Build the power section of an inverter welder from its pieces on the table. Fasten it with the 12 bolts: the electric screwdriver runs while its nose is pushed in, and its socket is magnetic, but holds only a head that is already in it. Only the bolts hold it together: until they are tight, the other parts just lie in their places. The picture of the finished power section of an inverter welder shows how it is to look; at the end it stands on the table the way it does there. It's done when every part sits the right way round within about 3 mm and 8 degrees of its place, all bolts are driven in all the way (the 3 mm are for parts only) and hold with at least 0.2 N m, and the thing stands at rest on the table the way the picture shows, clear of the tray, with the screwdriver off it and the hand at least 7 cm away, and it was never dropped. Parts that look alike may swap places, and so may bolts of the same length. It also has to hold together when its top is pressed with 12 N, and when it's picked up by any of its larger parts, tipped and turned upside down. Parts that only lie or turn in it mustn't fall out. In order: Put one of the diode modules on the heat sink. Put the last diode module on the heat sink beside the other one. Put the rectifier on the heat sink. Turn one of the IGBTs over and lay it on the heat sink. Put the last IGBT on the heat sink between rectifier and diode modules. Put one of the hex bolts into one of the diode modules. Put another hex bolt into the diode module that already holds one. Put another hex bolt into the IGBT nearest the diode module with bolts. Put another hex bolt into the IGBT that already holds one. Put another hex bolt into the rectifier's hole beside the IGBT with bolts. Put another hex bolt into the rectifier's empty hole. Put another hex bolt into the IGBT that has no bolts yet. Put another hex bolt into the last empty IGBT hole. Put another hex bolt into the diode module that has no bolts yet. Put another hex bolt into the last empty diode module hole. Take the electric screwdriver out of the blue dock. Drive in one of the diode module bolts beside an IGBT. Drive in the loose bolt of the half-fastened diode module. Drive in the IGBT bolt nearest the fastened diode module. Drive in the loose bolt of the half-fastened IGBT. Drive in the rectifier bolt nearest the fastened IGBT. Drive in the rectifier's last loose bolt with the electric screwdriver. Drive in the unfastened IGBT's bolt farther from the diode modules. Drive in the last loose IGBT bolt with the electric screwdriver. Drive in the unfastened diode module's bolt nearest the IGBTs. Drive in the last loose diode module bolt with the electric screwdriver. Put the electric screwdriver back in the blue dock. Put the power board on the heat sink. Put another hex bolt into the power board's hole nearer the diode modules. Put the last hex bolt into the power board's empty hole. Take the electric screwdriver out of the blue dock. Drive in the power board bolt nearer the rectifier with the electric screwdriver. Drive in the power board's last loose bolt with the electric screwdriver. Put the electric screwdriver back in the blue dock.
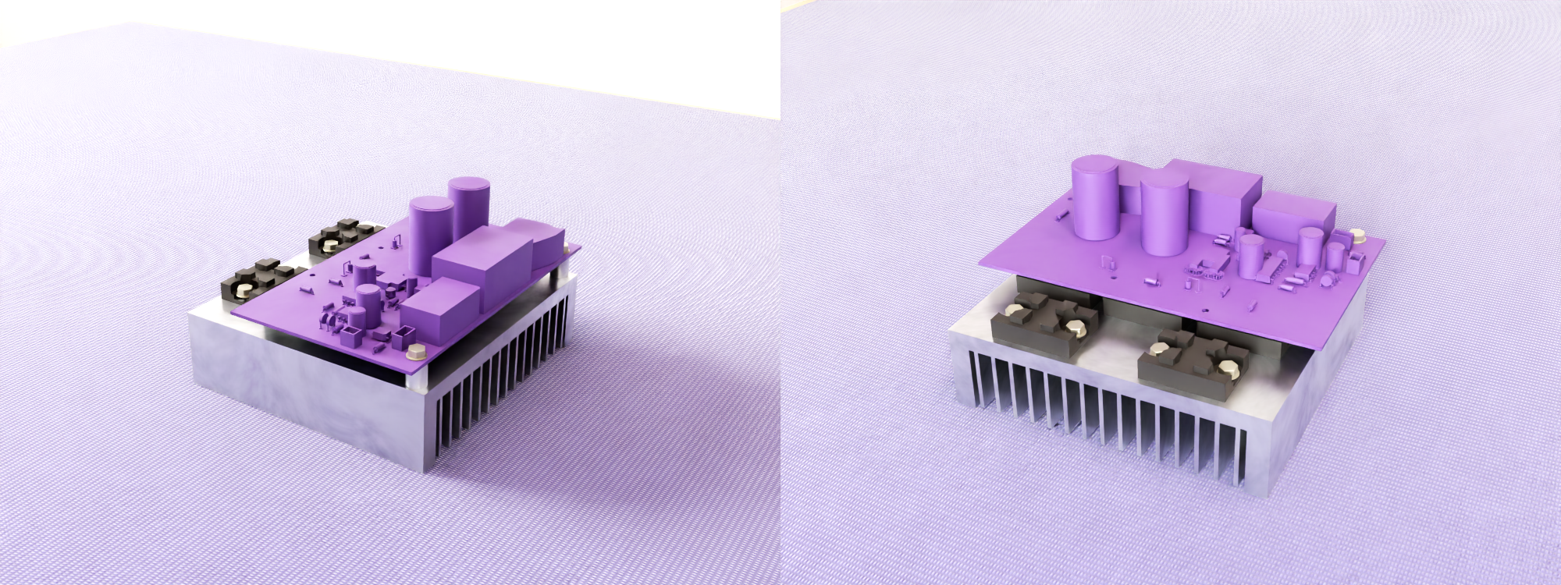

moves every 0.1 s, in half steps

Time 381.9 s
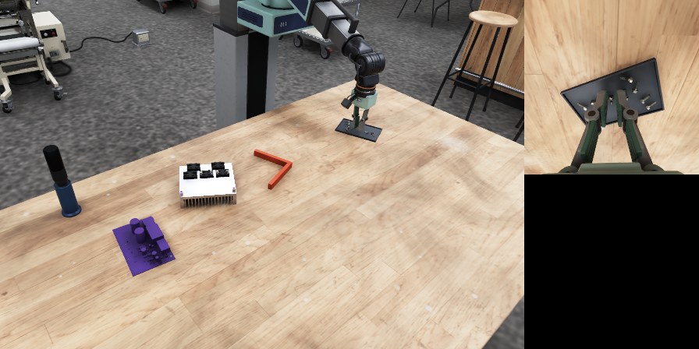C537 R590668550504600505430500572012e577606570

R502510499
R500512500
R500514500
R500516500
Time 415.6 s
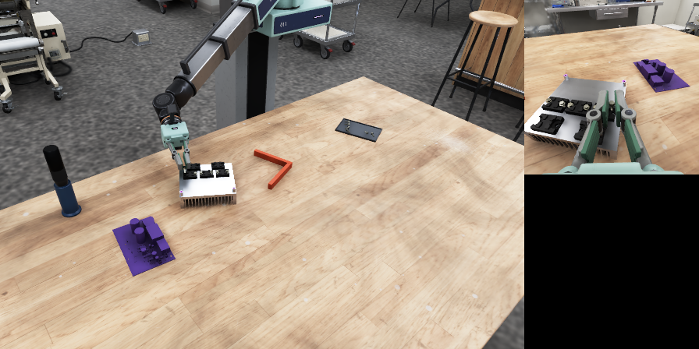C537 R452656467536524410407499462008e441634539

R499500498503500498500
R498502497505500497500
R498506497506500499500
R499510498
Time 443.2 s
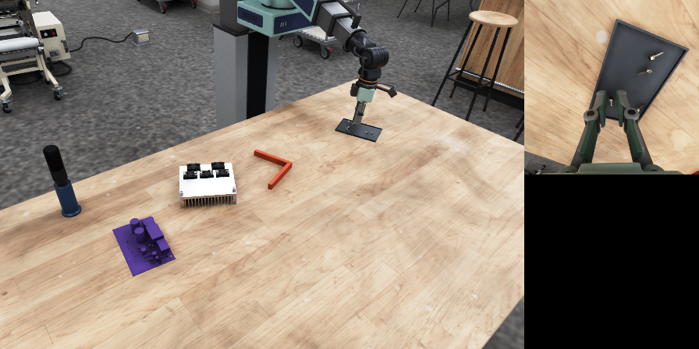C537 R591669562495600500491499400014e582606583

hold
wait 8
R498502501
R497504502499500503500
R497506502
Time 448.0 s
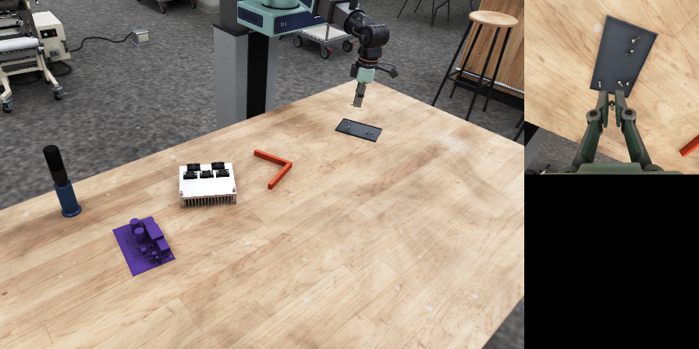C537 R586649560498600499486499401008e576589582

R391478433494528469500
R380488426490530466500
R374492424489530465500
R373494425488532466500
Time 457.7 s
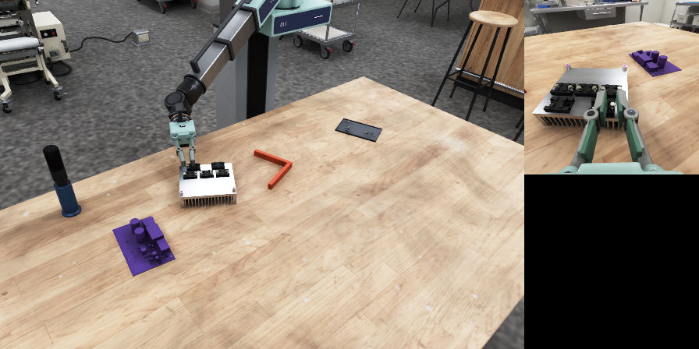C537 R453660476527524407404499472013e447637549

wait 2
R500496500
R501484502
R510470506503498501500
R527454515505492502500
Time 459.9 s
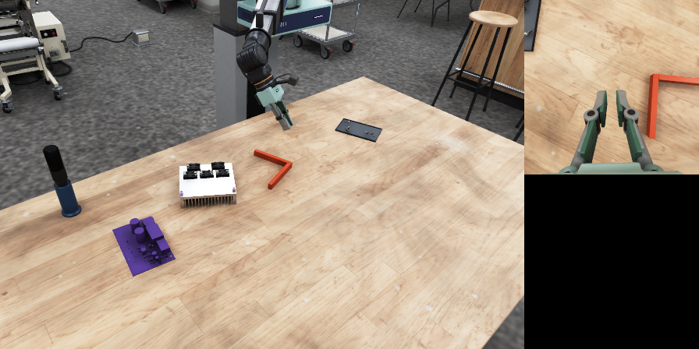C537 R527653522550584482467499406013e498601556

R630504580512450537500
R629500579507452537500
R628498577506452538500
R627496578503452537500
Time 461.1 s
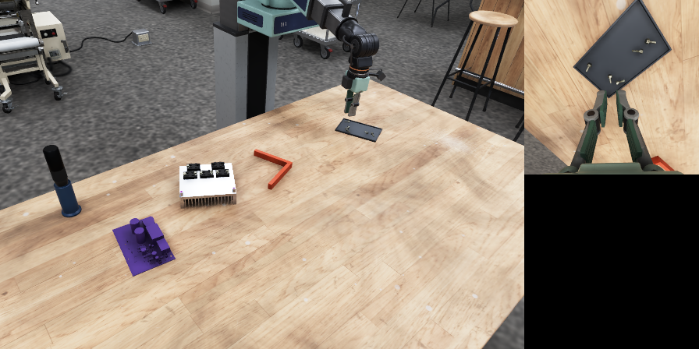C537 R582658556498600498540500409013e571596578

R529572518
R515564510
R507546505
R504526502
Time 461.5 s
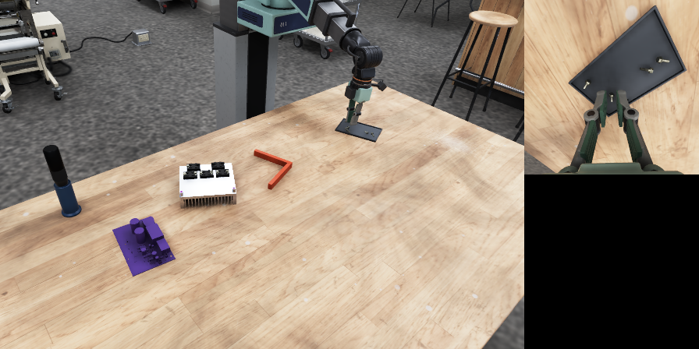C537 R585667558495600497544500410013e576604580

hold
hold
hold
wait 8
R500502500498498501500
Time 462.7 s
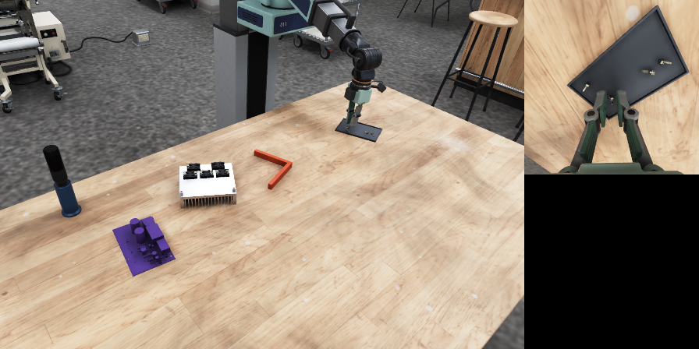C537 R585668558496600498544500410013e576605580

R501504502498496504500
R501506502
R501508502
R500510500
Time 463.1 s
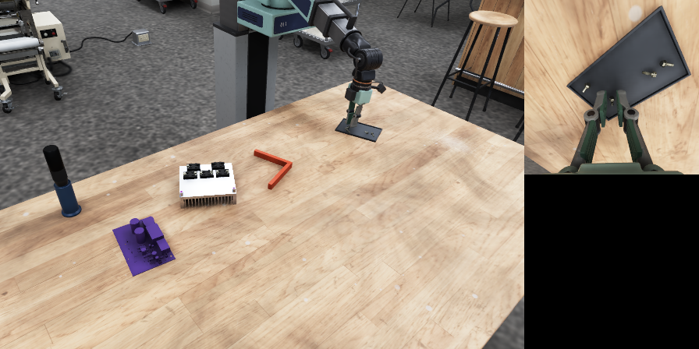C537 R585669558494600496545499411013e577606581

R500514500
R500514500
R500516500
R500516500
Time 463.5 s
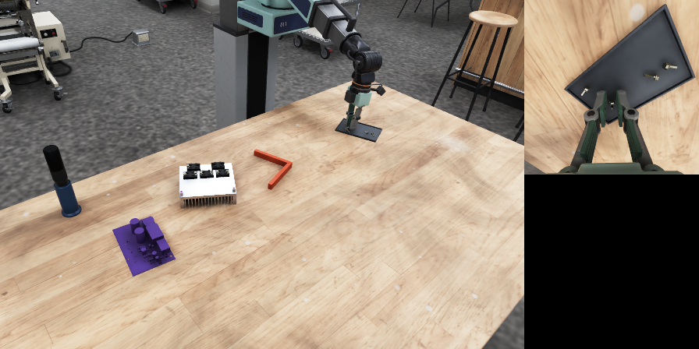C537 R585671558494600496545499411013e577608581

R500516500
R500516500
R500500500
hold
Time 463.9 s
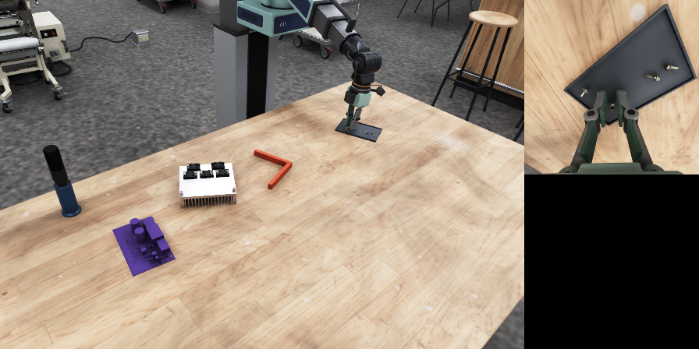C537 R585672558494600496545499411013e577609581

hold
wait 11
R500500500500500500487
hold
hold
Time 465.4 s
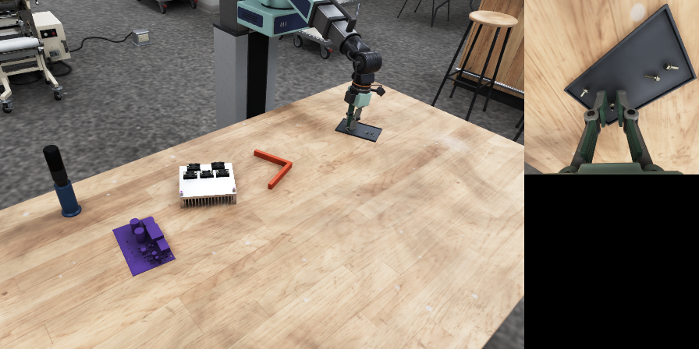C537 R585672558494600496545499411013e577608581

hold
hold
hold
hold
R500490500
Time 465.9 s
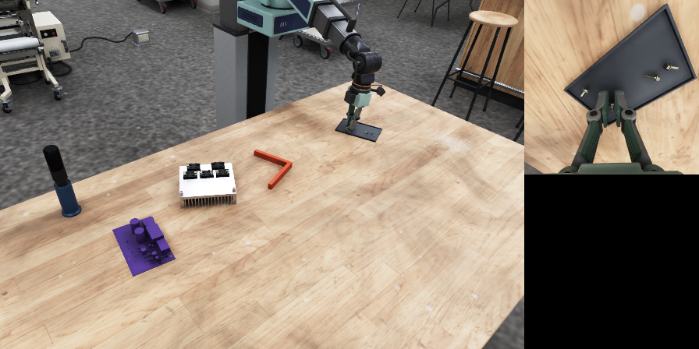C537 R585672558494600496545499411008e577608581

R498478501
R498454501
R498432501
R499414498
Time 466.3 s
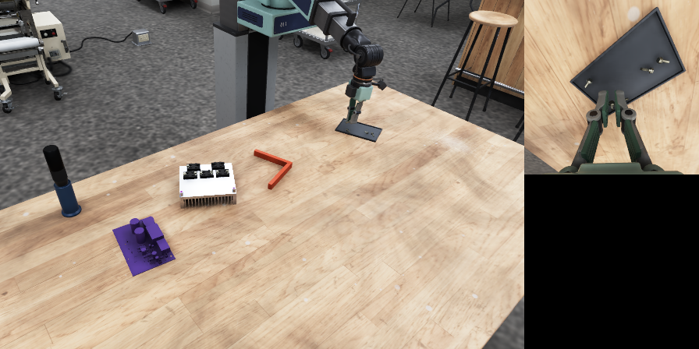C537 R585666558494600496545499411008e577603581

R497404495
R482408485502502495500
R463420475506506490500
R434442457510508481500
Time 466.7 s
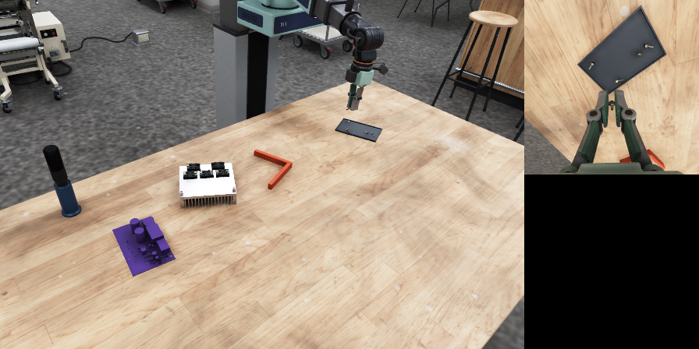C537 R583652556496600497544499410008e574591580

R410464443511512475500
R394480431513514470500
R385490427514516467500
R383494426514516467500
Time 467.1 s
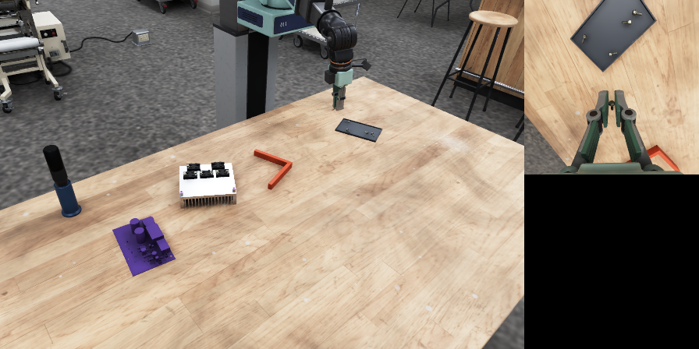C537 R566647545514599505537500407008e554588568

R380494426511516466500
R381494427511516466500
R380494430510516465500
R380496430510516465500
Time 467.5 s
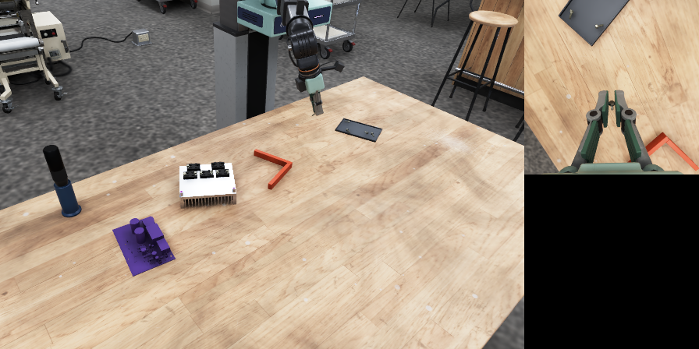C537 R550646535530595509529500404008e530589554

R381500427510516465500
R380504426508516466500
R379504424508516466500
R380502421507516464500
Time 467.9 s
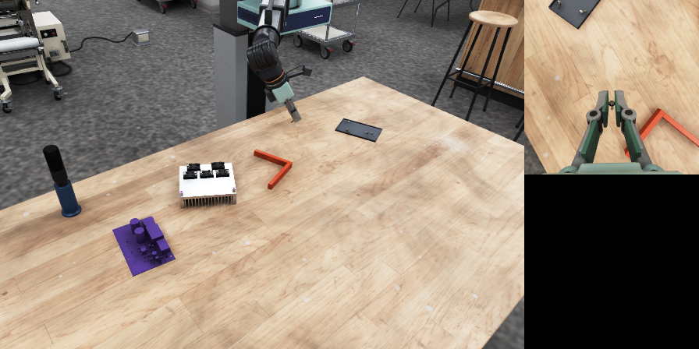C537 R531646523549587510521500402008e505594542

R380500418507516464500
R379500417504516463500
R378500418504516463500
R378500422503516464500
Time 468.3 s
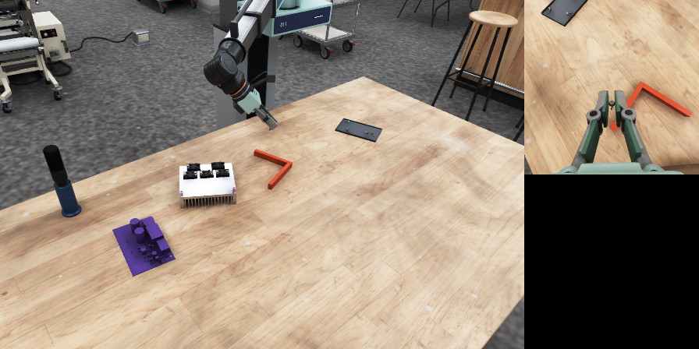C537 R510646509568573507511500401008e480600529

R380498426503516464500
R380496426502516462500
R379496424502516462500
R378498422500516463500
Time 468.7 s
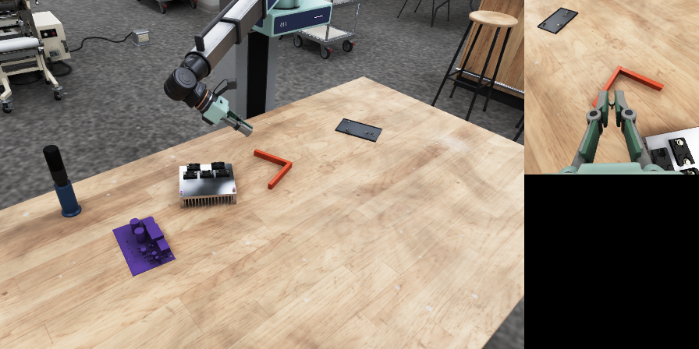C537 R491646497582558502502500400008e456608519

R375498421500518463500
R376498423497518463500
R378498422497516463500
R385506427496516465500
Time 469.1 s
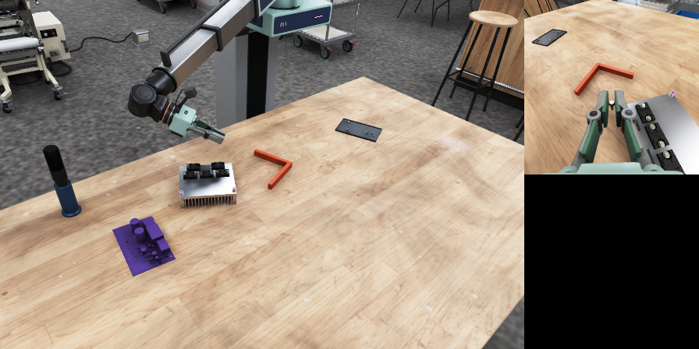C537 R472646484591540493493500400008e433617511

R396516430497514467500
R418536448497512474500
R441552464499508482500
R467556482
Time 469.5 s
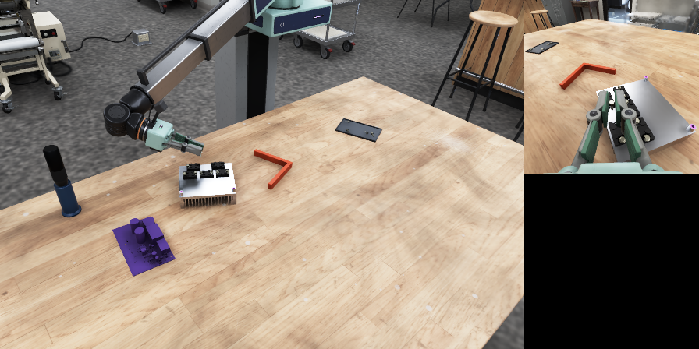C537 R460650476595528488487500401008e417628504

R484548493500502496500
R495532498
hold
hold
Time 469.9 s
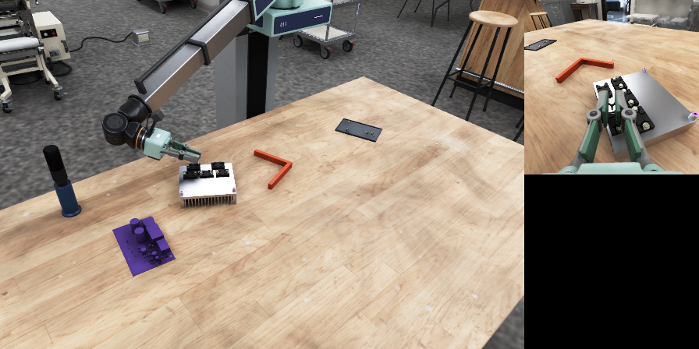C537 R458656475596526487487500401008e415635503

hold
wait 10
R502502499499500498500
R502504499
R502508499499498498500
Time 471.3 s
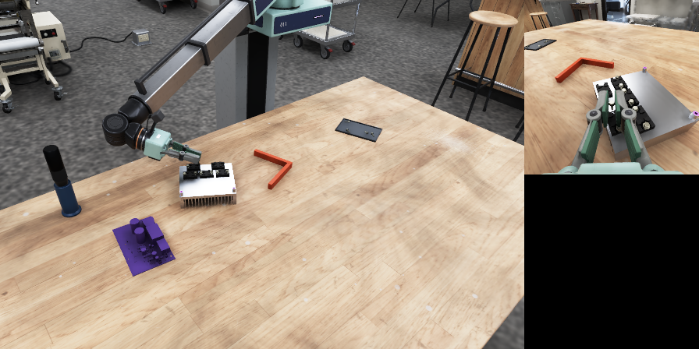C537 R458657475596525487487500401008e415636503

R502510499
R500510500
R500510500
R500510500
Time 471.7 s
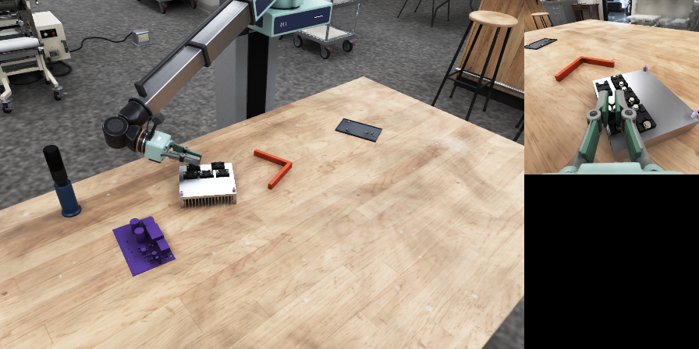C537 R459658475596525488487500401008e415637503

R500510500
R500508500
R500508500
R500506500
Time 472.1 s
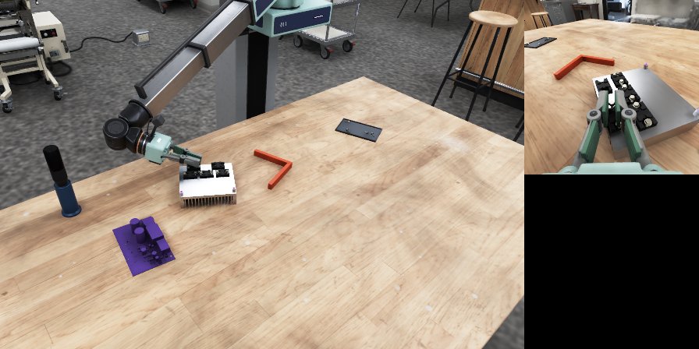C537 R459660475596525488487500401008e415639503

R500508500
R500508500
R500508500
R500500500
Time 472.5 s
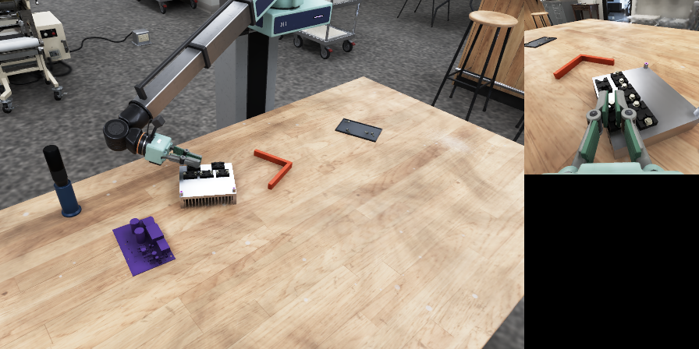C537 R459660475596524488487499401008e415639503

hold
hold
hold
hold
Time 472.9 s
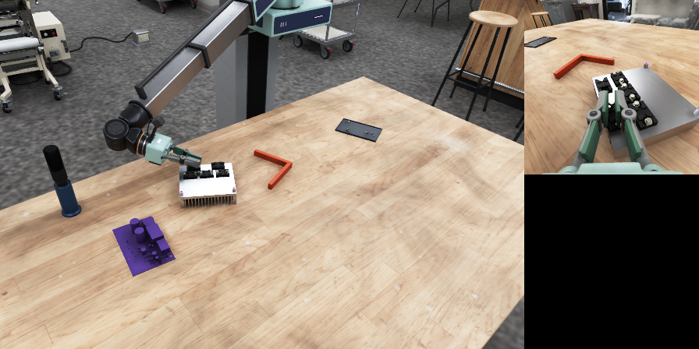C537 R459660475596525488487500401008e415639503

hold
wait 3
R500500500500500500515
R500500500500500500505
hold
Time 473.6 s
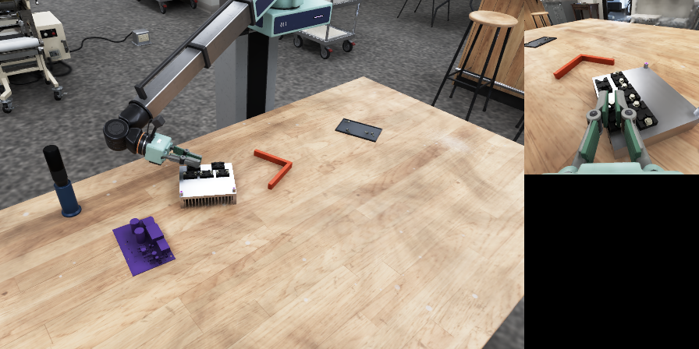C537 R459660475596525488487500401010e415639503

hold
hold
hold
hold
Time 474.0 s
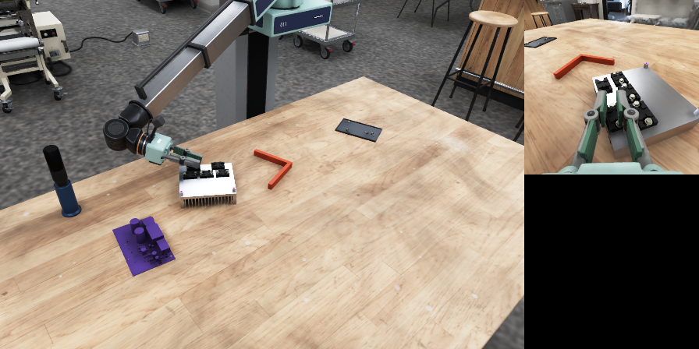C537 R459660475596525488487500401013e415639503

hold
hold
hold
hold
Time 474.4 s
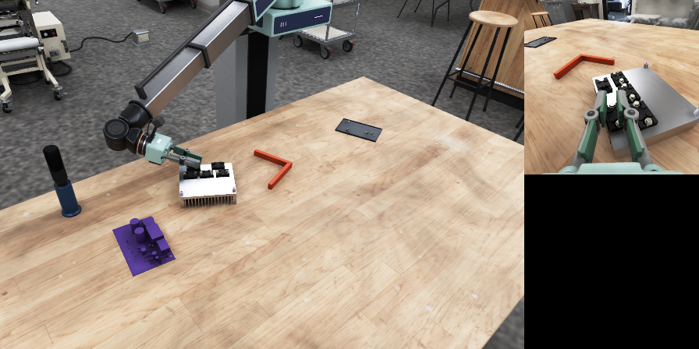C537 R459660475596525488487500401013e415639503

hold
hold
hold
hold
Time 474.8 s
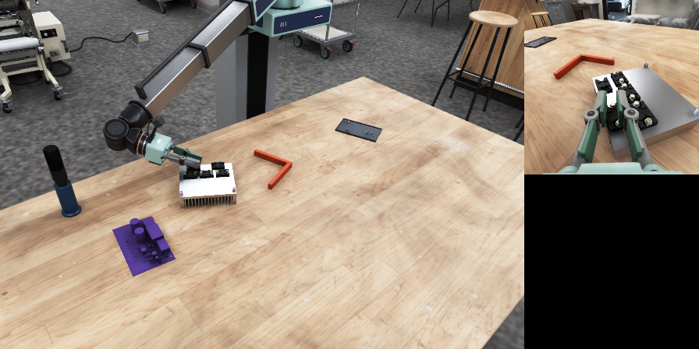C537 R459660475596525488487500401013e415639503

hold
hold
hold
hold
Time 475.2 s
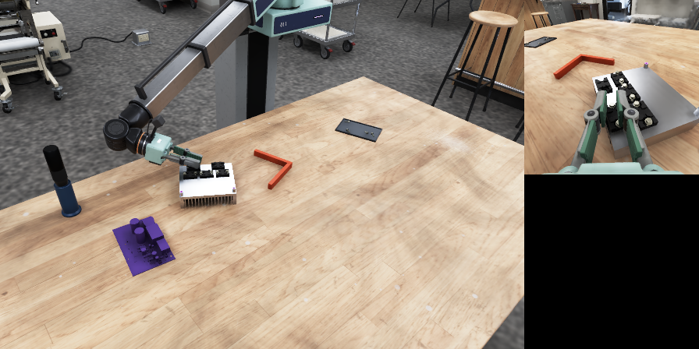C537 R459660475596525488487500401013e415639503

hold
hold
hold
hold
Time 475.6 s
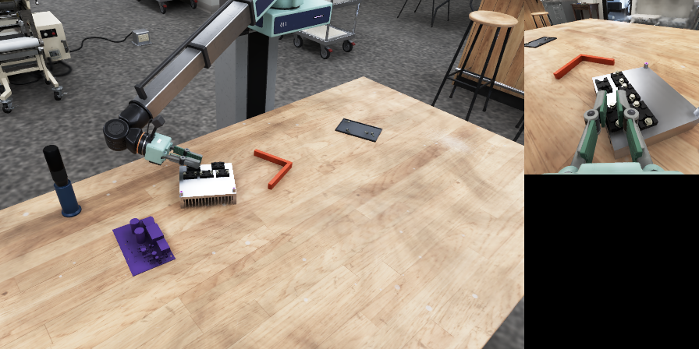C537 R459660475596525488487500401013e415639503

hold
hold
hold
hold
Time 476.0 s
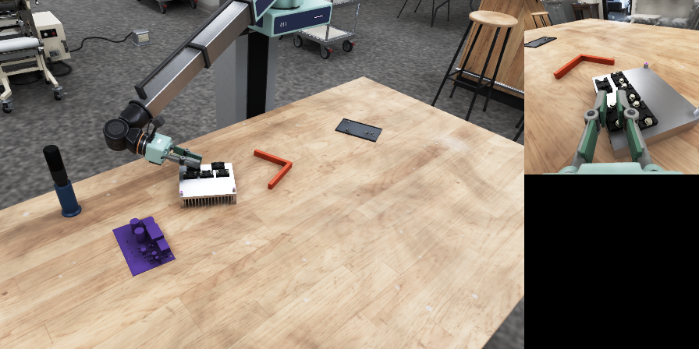C537 R459660475596525488487500401013e415639503

hold
hold
hold
hold
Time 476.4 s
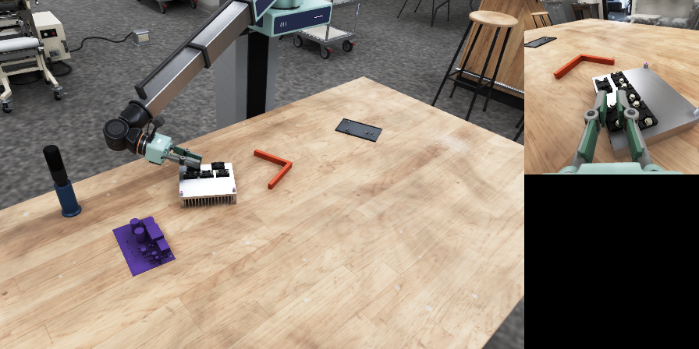C537 R459660475596525488487500401013e415639503

hold
hold
hold
hold
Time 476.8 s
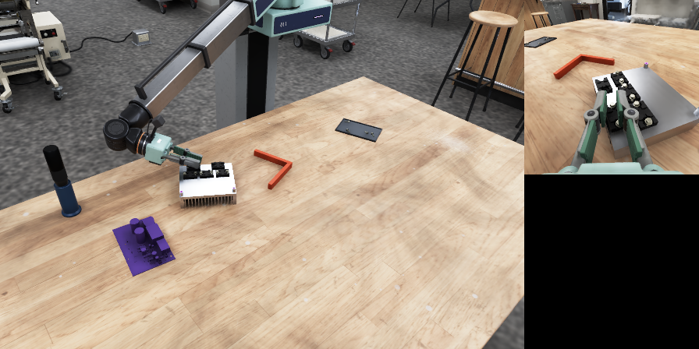C537 R459660475596525488487500401013e415639503

hold
hold
hold
hold
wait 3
